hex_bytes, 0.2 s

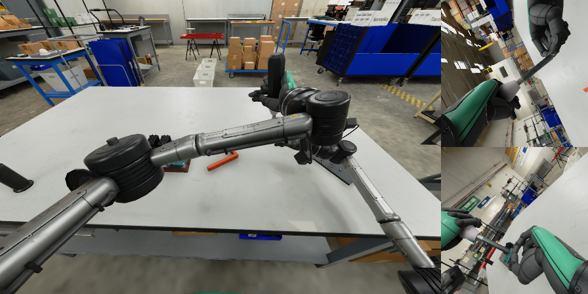R 160 304 363, -95 -7 -31, -31 0 95, 0, tips 17 40 106, 19 51 108, 7 45 63, -10 43 56, -22 42 51. L 92 179 392, -70 24 67, -68 4 -73, 0, tips 16 -63 116, 22 -47 118, 5 -32 116, -10 -37 74, -23 -36 72. Base. Head 2 29. Camera 433, 0 69 73, 100 1 0

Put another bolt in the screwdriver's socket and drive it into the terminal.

800800800800800800FFF8008008008008008008008008008008008008008008007EC7CF7DD7E97BC863FE7800800800800800800800800800800800800800800800800800800800800
